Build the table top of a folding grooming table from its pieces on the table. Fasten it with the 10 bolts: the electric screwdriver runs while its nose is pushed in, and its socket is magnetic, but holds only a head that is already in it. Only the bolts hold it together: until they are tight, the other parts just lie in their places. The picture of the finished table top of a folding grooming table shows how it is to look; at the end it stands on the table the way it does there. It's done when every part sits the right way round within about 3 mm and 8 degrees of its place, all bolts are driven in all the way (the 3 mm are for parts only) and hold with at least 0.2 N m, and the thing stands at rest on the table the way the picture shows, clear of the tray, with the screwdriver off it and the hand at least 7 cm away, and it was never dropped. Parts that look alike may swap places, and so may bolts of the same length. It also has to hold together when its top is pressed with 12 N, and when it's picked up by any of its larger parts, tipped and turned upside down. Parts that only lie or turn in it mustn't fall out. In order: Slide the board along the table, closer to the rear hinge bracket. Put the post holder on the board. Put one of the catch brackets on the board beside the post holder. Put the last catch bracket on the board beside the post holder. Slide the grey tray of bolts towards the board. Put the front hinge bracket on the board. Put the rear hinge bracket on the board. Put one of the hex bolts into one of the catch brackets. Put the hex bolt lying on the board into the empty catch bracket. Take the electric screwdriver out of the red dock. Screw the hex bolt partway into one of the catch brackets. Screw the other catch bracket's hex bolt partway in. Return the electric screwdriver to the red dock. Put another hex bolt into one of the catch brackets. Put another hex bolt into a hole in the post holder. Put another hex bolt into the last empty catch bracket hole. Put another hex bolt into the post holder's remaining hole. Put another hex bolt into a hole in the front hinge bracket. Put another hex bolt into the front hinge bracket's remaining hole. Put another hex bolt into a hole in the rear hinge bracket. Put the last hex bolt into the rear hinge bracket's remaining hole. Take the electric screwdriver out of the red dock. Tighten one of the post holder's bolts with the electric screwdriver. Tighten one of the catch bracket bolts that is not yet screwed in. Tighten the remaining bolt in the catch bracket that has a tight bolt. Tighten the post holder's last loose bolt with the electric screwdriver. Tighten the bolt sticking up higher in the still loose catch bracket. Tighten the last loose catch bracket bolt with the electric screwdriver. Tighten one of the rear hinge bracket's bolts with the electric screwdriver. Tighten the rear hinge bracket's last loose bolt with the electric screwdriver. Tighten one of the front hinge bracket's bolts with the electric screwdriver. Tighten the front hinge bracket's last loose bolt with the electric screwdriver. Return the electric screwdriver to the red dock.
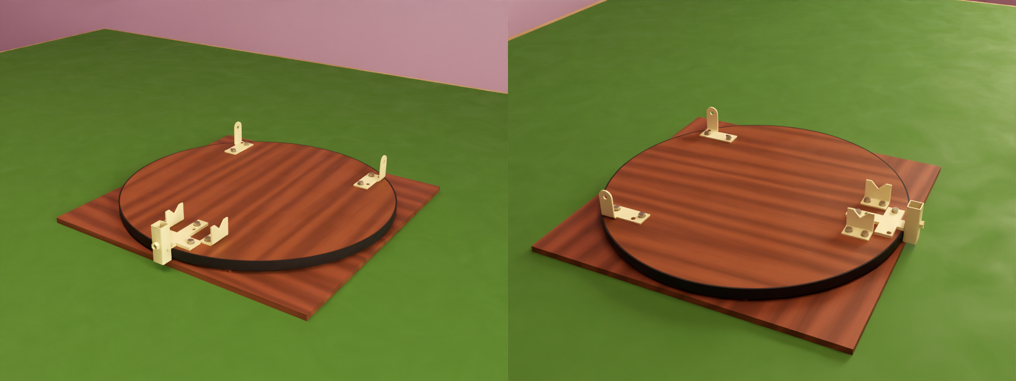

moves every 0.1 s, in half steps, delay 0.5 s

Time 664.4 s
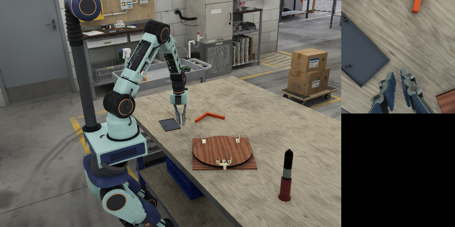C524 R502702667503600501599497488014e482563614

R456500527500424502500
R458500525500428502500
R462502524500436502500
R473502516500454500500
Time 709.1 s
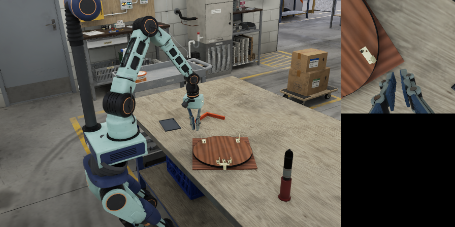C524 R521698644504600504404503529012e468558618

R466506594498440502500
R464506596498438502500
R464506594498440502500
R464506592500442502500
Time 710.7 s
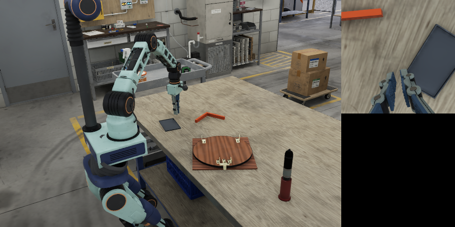C524 R496702706500600499454500411012e465580642

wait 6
R498502502500500500494
R494510504
R490518505
R486528507
R485534509
R488530505
R492520499
R494508494
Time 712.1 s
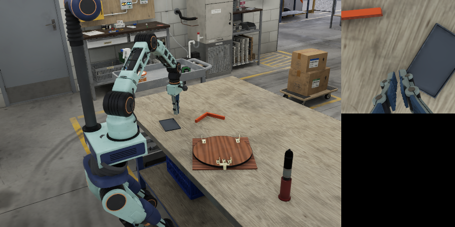C524 R496703707500600500454500411002e465580643

R495504490
R495500490
R495500490
R495500492
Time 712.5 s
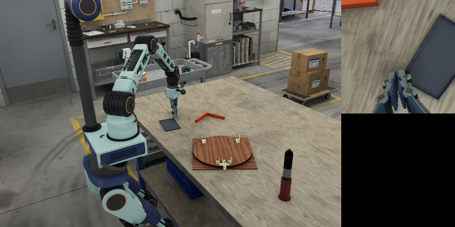C524 R493709708500600499454500411003e464584645

R493500491
R493500489
R497498490
R498492494
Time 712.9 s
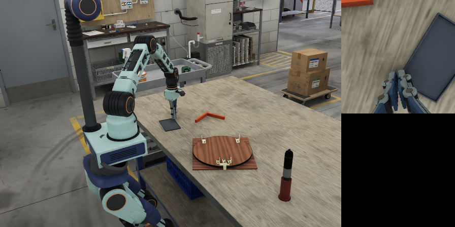C524 R492710706500600500454500411003e464583645

R502482498
R510472497
R518466493
R520470495
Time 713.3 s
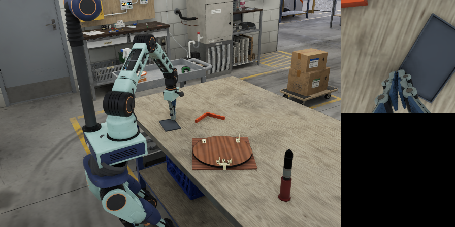C524 R490710704500600500454500411003e463582644

R514478497
R506490498
hold
hold
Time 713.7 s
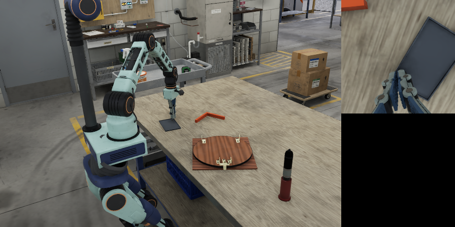C524 R491707703500600500454500411003e463579642

hold
hold
hold
hold
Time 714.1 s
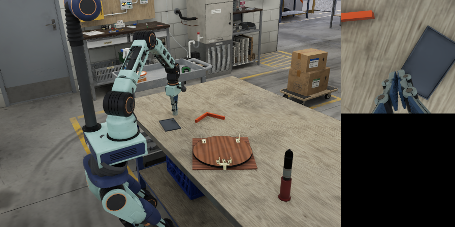C524 R494702702500600500454500411003e464577640

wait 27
R500498500
R500490500500496500500
R500484500500486500500
R496484500500464500500
R494490500500444502500
R492496499500434502500
R494500500500430500511
R492504499500426500500
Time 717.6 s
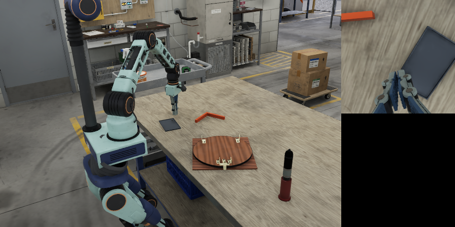C524 R494701702500600500455500411003e464576640

R492506499500426500500
R492506497500428500500
R492506497500428500500
R492508497500428500500
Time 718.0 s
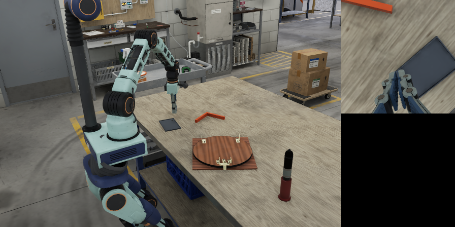C524 R493699702500600500490500401003e466575638

R492510499500428500500e527508492
R492508499500430500500
R494506500500440500500
R496504500500456500500
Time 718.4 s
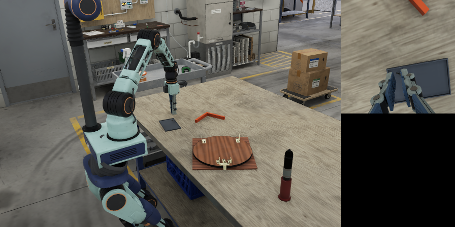C524 R491700701500600500544500410013e470575636

R498504500500474500500
R498502500500490500500
R498500500500498500500
hold
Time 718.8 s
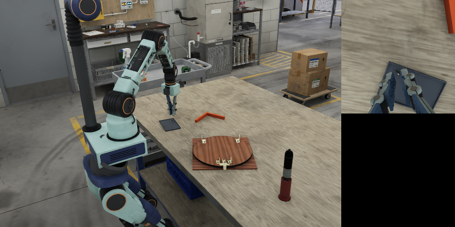C524 R490702701501600500583499445014e475576634

hold
hold
hold
hold
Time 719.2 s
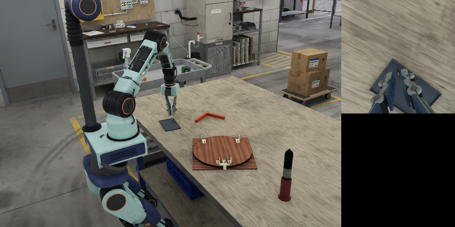C524 R489702701501600500594499465014e476577634

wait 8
R500504498500500500497
R498510494
R497520490500502500500
R495530488
R493536489500502500500
R494530494500502500500
R496520498
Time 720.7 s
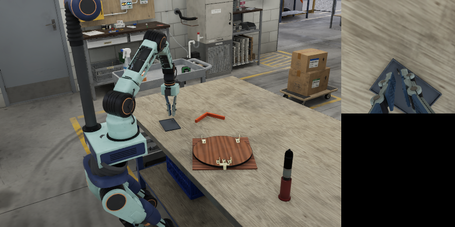C524 R489702701501600500594499465012e476577634

R500510500
hold
hold
hold
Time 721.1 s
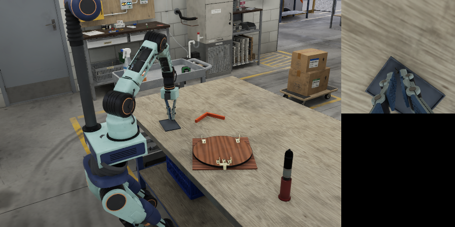C524 R488708699501600500593499464011e477578635

hold
hold
hold
hold
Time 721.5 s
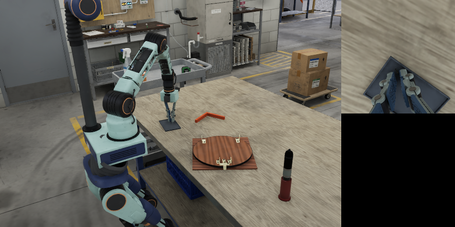C524 R488711698501600500593499463011e477580636

hold
hold
hold
R500502500500500500489
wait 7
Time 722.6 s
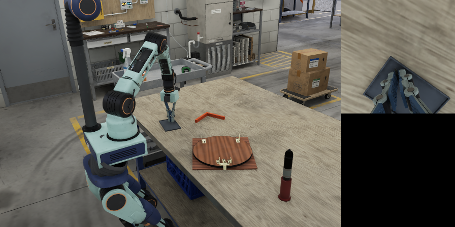C524 R488711698501600500593499463006e477580636

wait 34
R502498500
R504492496500504500500
R509484489500512500500
R524480466500530500500
R540482444500548500500
R551488429500562502500
R557492422498570502500
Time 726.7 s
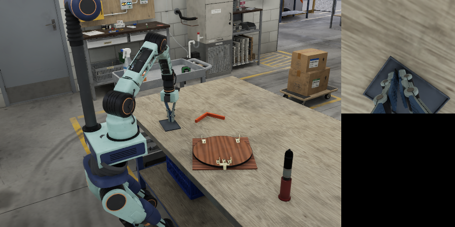C524 R488711698501600500593499463006e477580636

R559492420498570500500
R559492420498570500500
R560492418500572500500
R557494420500572500500
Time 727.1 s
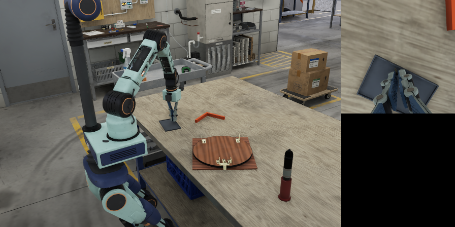C524 R493708691501600500583499445006e477575632

R559494420498572500500
R560494418498572500500
R558494418498570500500
R558494416498572498500
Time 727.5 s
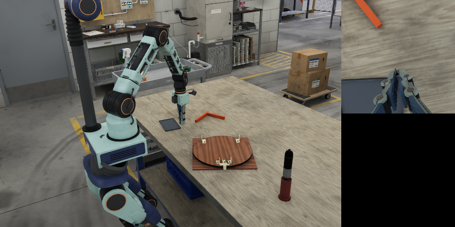C524 R505706674500600500544500410006e479569624

R558494416498572498500
R558494418500572500500
R558494416500572500500
R555494419498570500500
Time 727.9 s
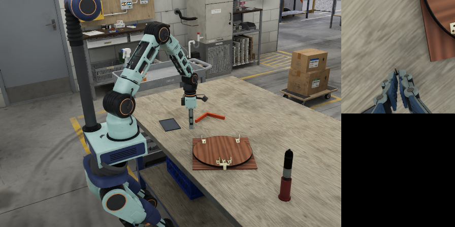C524 R518705657500600500491499400006e481565617

R553494421498568500500
R553498425498566498500
R548506435500556498500
R535516450500544500500e527516484
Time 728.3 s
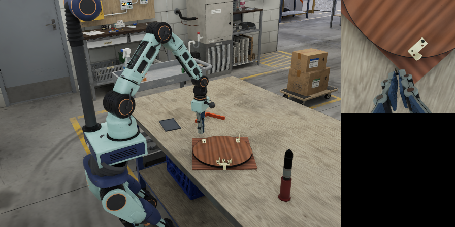C524 R530703639500600499440499420006e484563612

R520524471500524500500
R507524492
R500516502498500498500
R500508500
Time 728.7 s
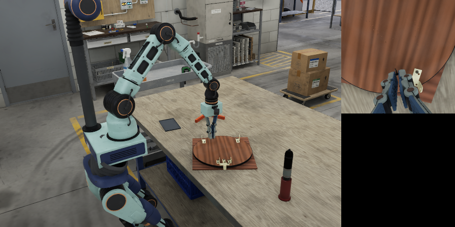C524 R542702622499600499408499460006e488564608

hold
R498502500502500500514
R500502500502500502508
R500502500500500502500
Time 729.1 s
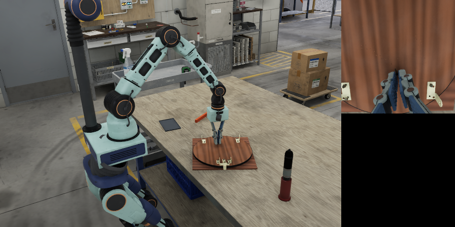C524 R547706615499600500402499480006e493568606

hold
R498500500498500500500
R500496500496500498500
R500490500486498497500
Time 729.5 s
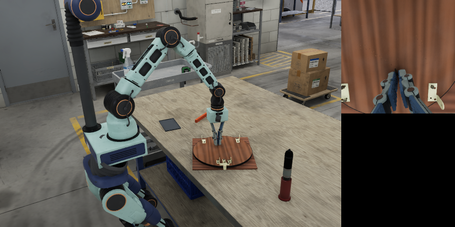C524 R547707615500600500402500480009e493568606

R498486500466494492500
R500486498447492486500
R500488498439490484500
R504488498437490484500
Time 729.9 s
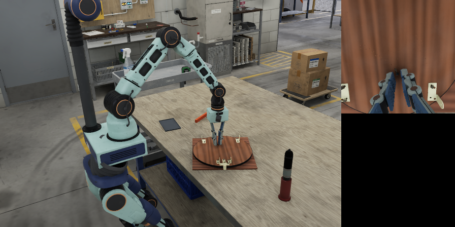C524 R547707615499600499402499480014e493568606

R504490498449492487500
R502494500465496490500
R502498498482498495500
hold
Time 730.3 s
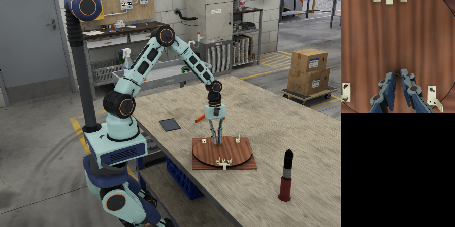C524 R547705614505597478403500477014e485571621

hold
hold
hold
hold
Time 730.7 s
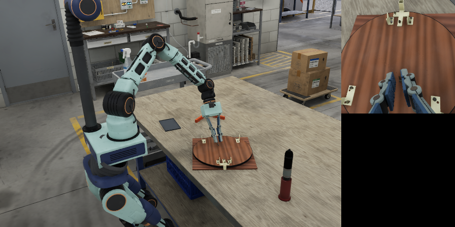C524 R548703614515582445404499472014e473584641

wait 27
R498502500496500498500
R498502502488498495500
R498504504476498492500
R498506506463496488500
R498510506449494485500
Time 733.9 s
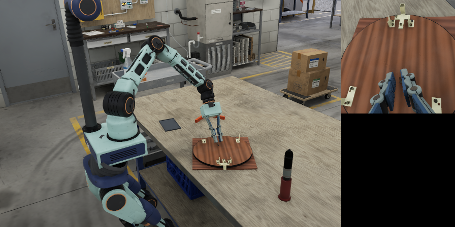C524 R548703614516581443404499472014e473586642

R496514506441494482500
R498516504449496483500
R498518502469496488500
R500512500486498495500
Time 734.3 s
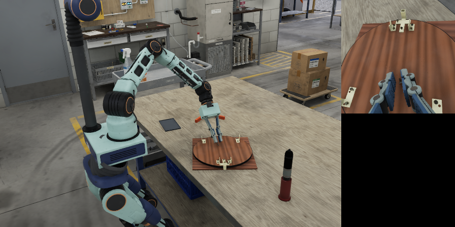C524 R547704614520573434404500471014e470591647

R500506500
hold
R500502500
hold
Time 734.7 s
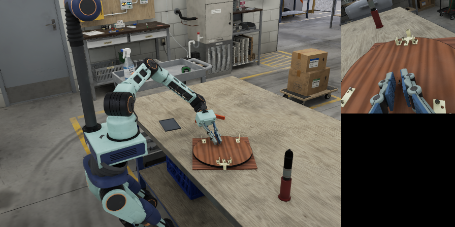C524 R547706615529541414405499468014e462618658

hold
hold
hold
hold
hold
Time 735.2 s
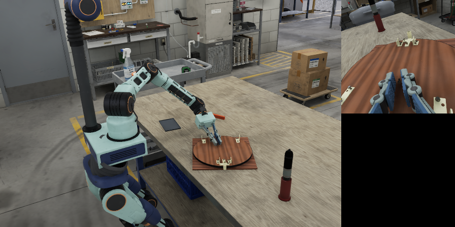C524 R547708615530537412406499467014e461623659

hold
hold
hold
hold
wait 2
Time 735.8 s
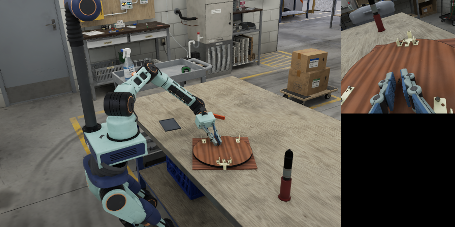C524 R547708615530537412406499467014e461623659

hold
hold
hold
hold
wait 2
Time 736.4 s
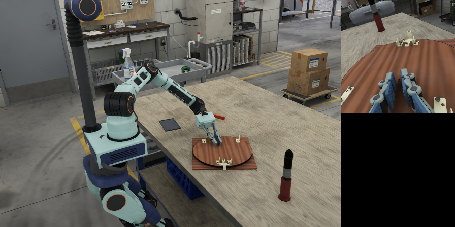C524 R547708615530537412406499467014e461623659

hold
hold
hold
hold
hold
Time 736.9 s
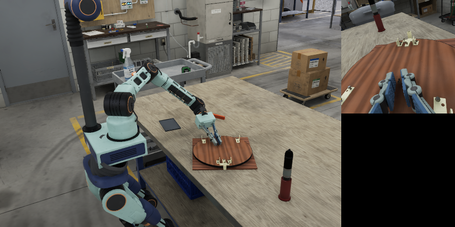C524 R547708615530537412406499467014e461623659

hold
hold
hold
hold
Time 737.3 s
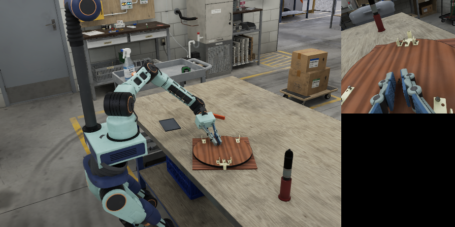C524 R547708615530537412406499467014e461623659

hold
hold
R500500502
hold
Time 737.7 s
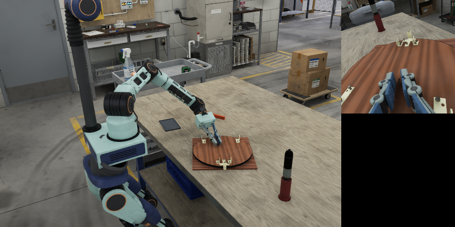C524 R547708615530537412406499467014e461623659

hold
hold
hold
hold
